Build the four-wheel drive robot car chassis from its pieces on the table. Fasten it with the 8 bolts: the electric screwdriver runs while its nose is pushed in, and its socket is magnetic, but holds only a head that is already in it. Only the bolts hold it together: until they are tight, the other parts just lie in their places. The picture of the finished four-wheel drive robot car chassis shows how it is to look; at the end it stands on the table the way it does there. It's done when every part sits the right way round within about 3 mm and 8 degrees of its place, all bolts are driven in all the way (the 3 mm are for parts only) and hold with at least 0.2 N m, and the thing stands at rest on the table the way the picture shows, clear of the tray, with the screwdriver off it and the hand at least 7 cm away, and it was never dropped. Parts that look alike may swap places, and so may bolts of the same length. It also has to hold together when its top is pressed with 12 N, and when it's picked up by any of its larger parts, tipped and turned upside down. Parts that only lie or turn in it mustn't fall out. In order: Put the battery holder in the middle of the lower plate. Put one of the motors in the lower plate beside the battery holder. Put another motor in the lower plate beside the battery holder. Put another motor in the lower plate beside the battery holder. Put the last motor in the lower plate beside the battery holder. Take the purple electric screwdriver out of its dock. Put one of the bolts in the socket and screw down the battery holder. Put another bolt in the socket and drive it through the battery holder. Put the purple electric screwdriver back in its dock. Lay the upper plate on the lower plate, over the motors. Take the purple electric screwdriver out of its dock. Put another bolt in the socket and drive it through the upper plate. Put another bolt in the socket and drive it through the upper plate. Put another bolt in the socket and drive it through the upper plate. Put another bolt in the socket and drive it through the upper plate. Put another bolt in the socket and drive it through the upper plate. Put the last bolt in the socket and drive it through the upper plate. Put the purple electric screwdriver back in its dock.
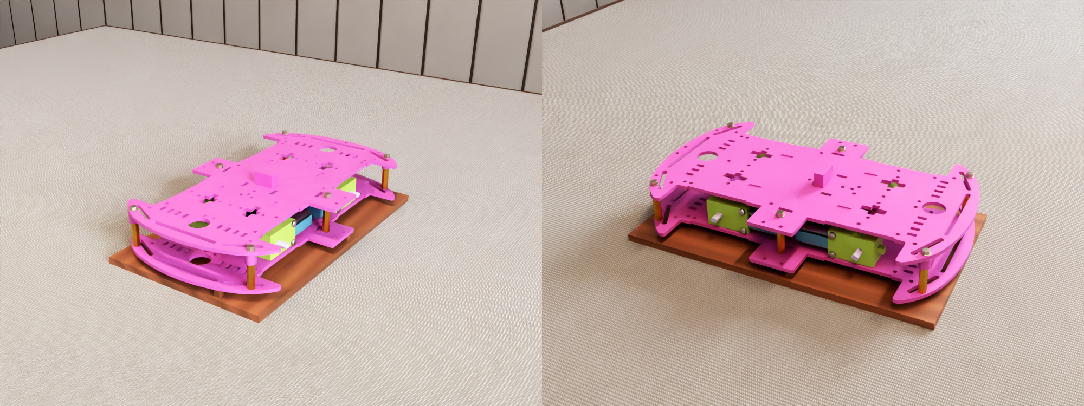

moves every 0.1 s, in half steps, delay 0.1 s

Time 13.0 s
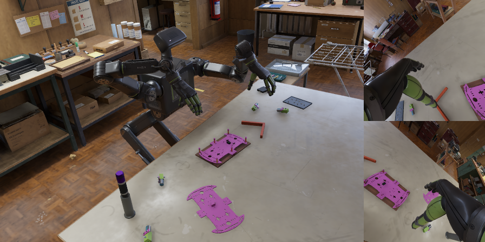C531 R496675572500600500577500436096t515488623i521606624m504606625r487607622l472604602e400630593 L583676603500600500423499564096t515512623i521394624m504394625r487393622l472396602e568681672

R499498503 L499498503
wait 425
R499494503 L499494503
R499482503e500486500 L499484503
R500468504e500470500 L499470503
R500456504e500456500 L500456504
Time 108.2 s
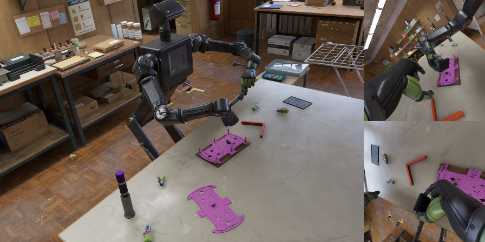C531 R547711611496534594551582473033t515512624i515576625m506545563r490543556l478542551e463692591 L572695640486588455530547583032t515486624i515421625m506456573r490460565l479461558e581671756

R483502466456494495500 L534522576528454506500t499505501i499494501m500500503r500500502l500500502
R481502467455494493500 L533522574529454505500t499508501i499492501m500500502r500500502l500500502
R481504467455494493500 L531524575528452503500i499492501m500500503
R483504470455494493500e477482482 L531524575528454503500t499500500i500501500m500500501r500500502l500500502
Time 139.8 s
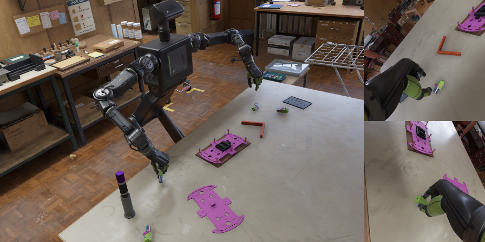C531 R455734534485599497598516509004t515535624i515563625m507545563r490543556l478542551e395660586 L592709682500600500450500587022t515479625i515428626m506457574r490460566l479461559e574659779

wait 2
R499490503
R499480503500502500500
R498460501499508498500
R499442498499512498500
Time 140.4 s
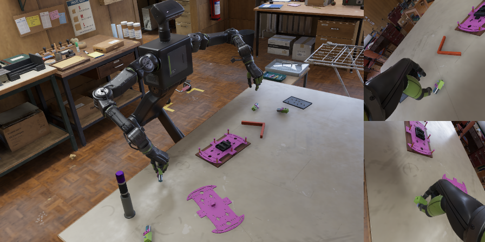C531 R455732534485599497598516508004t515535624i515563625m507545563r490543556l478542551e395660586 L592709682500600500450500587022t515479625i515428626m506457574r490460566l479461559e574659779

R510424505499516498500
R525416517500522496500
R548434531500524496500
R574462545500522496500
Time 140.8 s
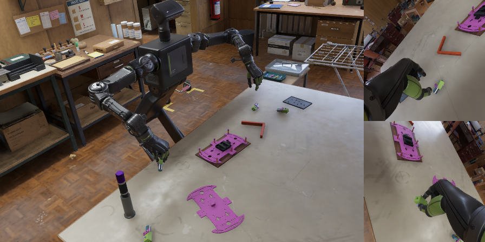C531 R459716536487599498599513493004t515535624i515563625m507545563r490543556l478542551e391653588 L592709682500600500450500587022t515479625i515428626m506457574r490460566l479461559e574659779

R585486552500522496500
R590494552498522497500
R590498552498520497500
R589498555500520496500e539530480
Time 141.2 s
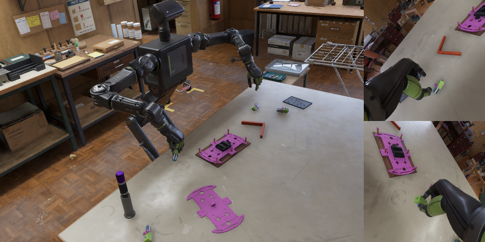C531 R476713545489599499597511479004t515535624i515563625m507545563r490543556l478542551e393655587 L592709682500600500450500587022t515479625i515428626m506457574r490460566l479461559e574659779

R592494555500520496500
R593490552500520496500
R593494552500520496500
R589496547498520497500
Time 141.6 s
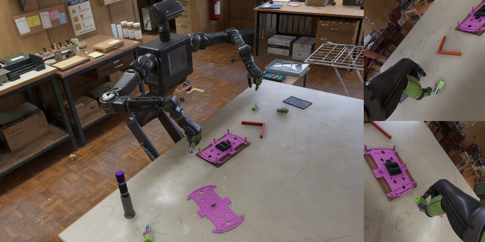C531 R499713558492600500593508463004t515535624i515563625m507545563r490543556l478542551e404664582 L592709682500600500450500587022t515479625i515428626m506457574r490460566l479461559e574659779

R586498545498520497500
R584498546500520496500e582532488
R583496549500520496500
R590494552498520497500
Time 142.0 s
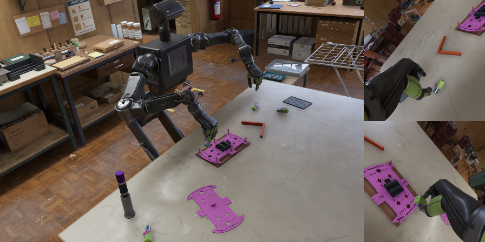C531 R518713568494600501586505450004t515535624i515563625m507545563r490543556l478542551e421673578 L592709682500600500450500587022t515479625i515428626m506457574r490460566l479461559e574659779

R592496551498520497500
R592496551500520496500
R588500548500522496500
R583506549497522495500
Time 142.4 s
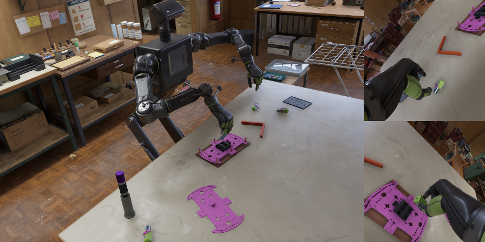C531 R537712577497600501579503439004t515535624i515563625m507545563r490543556l478542551e444679579 L592709682500600500450500587022t515479625i515428626m506457574r490460566l479461559e574659779

R558530539498520497500e571518526
R527556521498518497500
R507566507498512497500
R498562504
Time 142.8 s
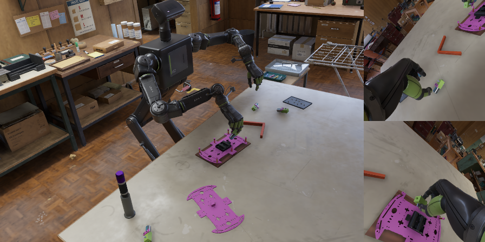C531 R550719585499600500568500427004t515535624i515563625m507545563r490543556l478542551e459684585 L592710682499600500450500587022t515479625i515428626m506457574r490460566l479461559e574659779

R496546500
R496532500
R496516500
hold
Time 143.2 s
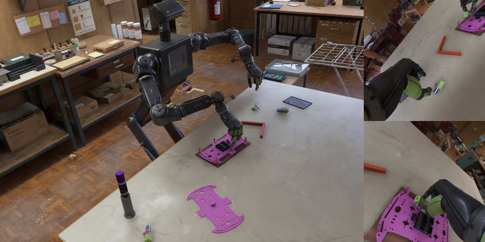C531 R550731586500600499567500426004t515535624i515563625m507545563r490543556l478542551e458689587 L592709682499600500450500587022t515479625i515428626m506457574r490460566l479461559e573659779

R497498499
hold
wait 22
R497502499
R497506499502502499500
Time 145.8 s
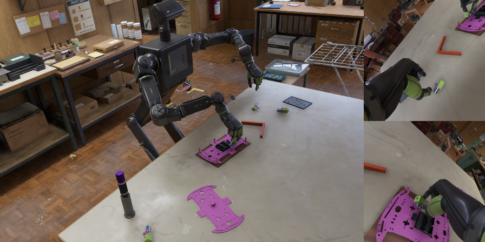C531 R550731585500600499567500426004t515535624i515563625m507545563r490543556l478542551e458689587 L592709682499600500450500587022t515479625i515428626m506457574r490460566l479461559e574659779

R497512499
R500514500
R498512501
R498508501
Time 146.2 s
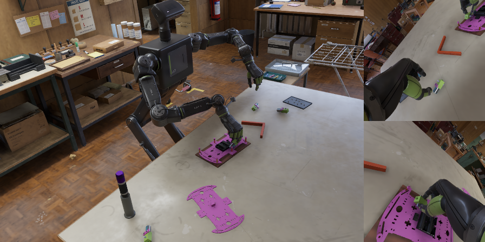C531 R550734585500600500566500425004t515535624i515563625m507545563r490543556l478542551e458691588 L592709682499600500450500587022t515479625i515428626m506457574r490460566l479461559e574659779

R498506501
hold
hold
R497498499
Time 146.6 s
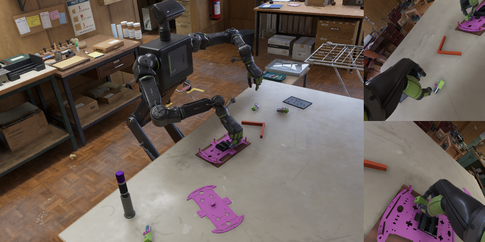C531 R550736586500600500566500425004t515535624i515563625m507545563r490543556l478542551e458691588 L592709682499600500450500587022t515479625i515428626m506457574r490460566l479461559e574659779

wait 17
R497496499
R497494499495500503500
R497494499489500509500
R497496499491500508500
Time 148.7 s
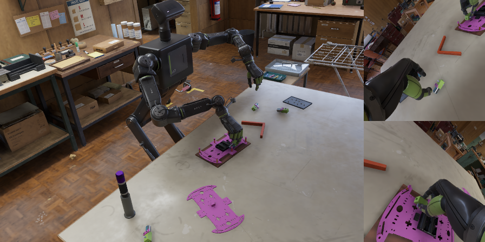C531 R550735585499600498566500425004t515535624i515563625m507545563r490543556l478542551e458691588 L592709682499600500450500587022t515479625i515428626m506457574r490460566l479461559e574659779

R499496498
hold
hold
hold
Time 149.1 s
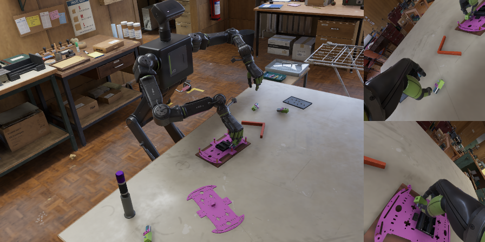C531 R550735585495600494566499425004t515535624i515563625m507545563r490543556l478542551e460691589 L592710682499600500450500587022t515479625i515428626m506457574r490460566l479461559e574659779

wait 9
Rt501512496
hold
hold
hold
hold
hold
hold
R497498499498500501500
R498500501490500511500
R500502504483498518500e538488507
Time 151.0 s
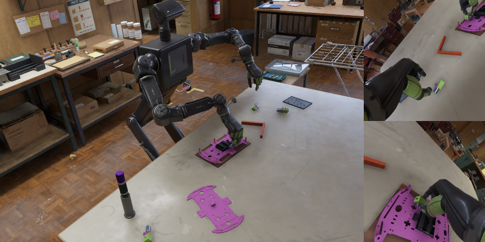C531 R550735585495600494566499425004t515535624i515563625m507545563r490543556l478542551e460691589 L592709682499600500450500587022t515479625i515428626m506457574r490460566l479461559e573659779

R500500504487498513500
R497500502496500505500
hold
R496498500
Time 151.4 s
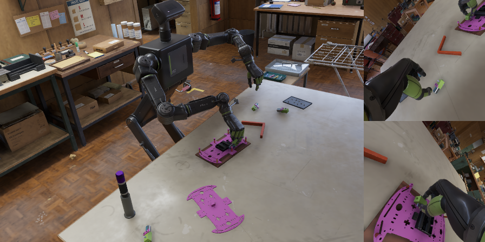C531 R550736586486598486567499426004t515535624i515563625m507545563r490543556l478542551e465689590 L592710682499600500450500587022t515479625i515428626m506457574r490460566l479461559e574659779

R497498502
R495498503
R496498500
hold
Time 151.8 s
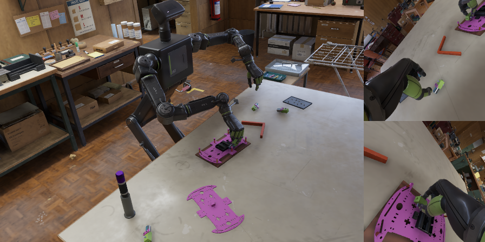C531 R550736586486598486567499426004t515535624i515563625m507545563r490543556l478542551e465689590 L592709682499600500450500587022t515479625i515428626m506457574r490460566l479461559e574659779

R496500498498500501500
R497500499498500504500
R498502501494500509500
R499504503492500510500
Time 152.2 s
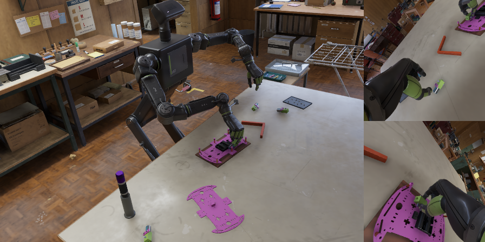C531 R550736585485598485567499426004t515535624i515563625m507545563r490543556l478542551e466689590 L592709682499600500450500587022t515479625i515428626m506457574r490460566l479461559e573659779

R499504503494500506500
hold
hold
hold
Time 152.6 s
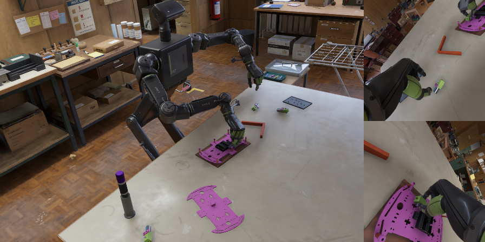C531 R550737586480596481567499426004t515535624i515563625m507545563r490543556l478542551e468689591 L592710682499600500450500587022t515479625i515428626m506457574r490460566l479461559e574659779

hold
hold
hold
hold
hold
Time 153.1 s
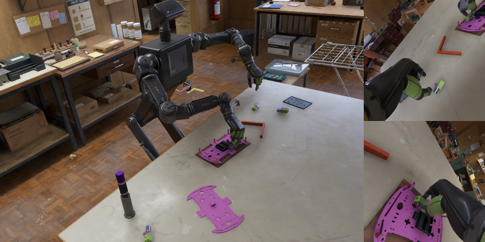C531 R550737586480596481567499426004t515535624i515563625m507545563r490543556l478542551e468689591 L592710682499600500450500587022t515479625i515428626m506457574r490460566l479461559e574659779

hold
hold
hold
hold
hold
hold
hold
hold
hold
hold
hold
hold
hold
hold
hold
hold
hold
hold
hold
hold
hold
hold
hold
hold
hold
hold
hold
hold
hold
hold
hold
hold
hold
hold
hold
Rt500512496
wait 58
Rt501511497
hold
hold
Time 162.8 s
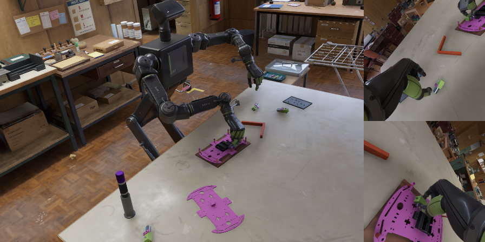C531 R550737586480596481567499426004t515535624i515563625m507545563r490543556l478542551e468689591 L592710682499600500450500587022t515479625i515428626m506457574r490460566l479461559e574659779

Rt501512496
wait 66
Ri502486496
hold
hold
hold
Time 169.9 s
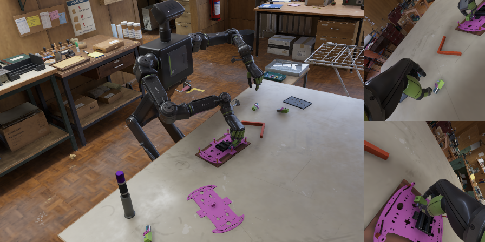C531 R550737586480596481567499426004t515535624i515563625m507545563r490543556l478542551e468689591 L592710682499600500450500587022t515479625i515428626m506457574r490460566l479461559e574659779

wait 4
Rt500511497
hold
hold
Rt500512496
hold
hold
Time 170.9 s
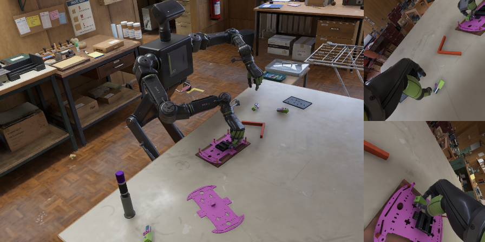C531 R550737586480596481567499426004t515535624i515563625m507545563r490543556l478542551e468689591 L592710682499600500450500587022t515479625i515428626m506457574r490460566l479461559e574659779

hold
hold
hold
hold
hold
hold
hold
hold
hold
hold
hold
hold
hold
hold
hold
Rt501511496
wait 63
Ri502486495
hold
hold
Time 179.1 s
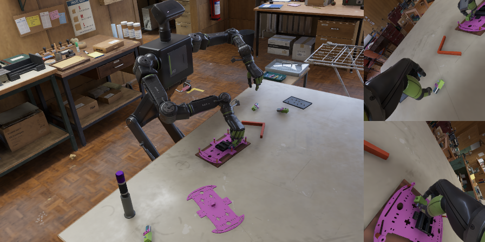C531 R550737586480596481567499426004t515535624i515563625m507545563r490543556l478542551e468689591 L592710682499600500450500587022t515479625i515428626m506457574r490460566l479461559e574659779

hold
Ri502487496
Rt501512497
hold
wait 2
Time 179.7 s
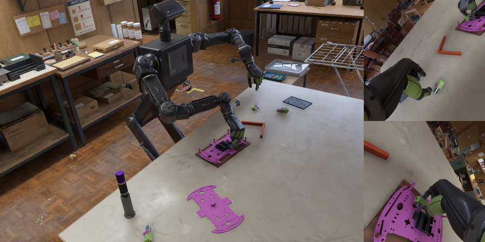C531 R550737586480596481567499426004t515534624i515563625m507545563r490543556l478542551e468689591 L592710682499600500450500587022t515479625i515428626m506457574r490460566l479461559e574659779

hold
hold
hold
hold
hold
hold
hold
hold
hold
hold
hold
hold
hold
hold
hold
hold
hold
hold
hold
hold
hold
Rt501512496
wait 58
Rt500508498i501492498
Rt500502500i500498500
Rt500498500i500501500
Rt500496500i500503500
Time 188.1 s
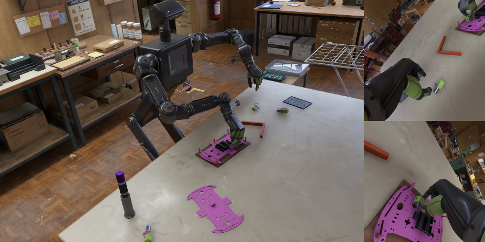C531 R550737586480596481567499426005t515534624i515563625m507545563r490543556l478542551e468689591 L592710682499600500450500587022t515479625i515428626m506457574r490460566l479461559e574659779

Rt500491500i500506500m500500501r500499501l500500501
Rt500490500i500508500m500499505r500498503l500498504
Rt500493500i500506500m500500506r500496505l501497504
Ri500501500m499500506r500498506l500499504
